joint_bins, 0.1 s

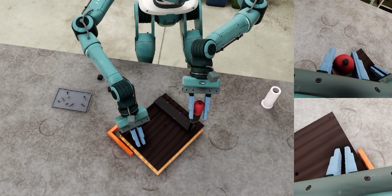R joints 78 34 -85 63 -103 47 9, 700 -215 826, 57 23 -79, 37 -93 -1, 10. L joints 95 2 -85 54 -123 63 51, 704 -28 1000, 72 -12 -68, -13 -99 2, 34. Torso joints 297. Base. Camera 1154 -239 1830, -54 6 -84, 10 100 0

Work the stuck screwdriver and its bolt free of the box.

128 128 128 127 128 128 127 25 128 127 128 126 128 128 127 25 128 128 128 128
